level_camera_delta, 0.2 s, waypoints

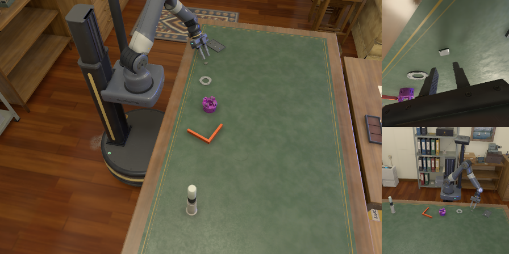R 92 1149 1383, 40 82 -40, 64 7 77, 33. Base. Camera 1205, 0 80 59, 100 0 0

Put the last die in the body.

R496519505499500488500
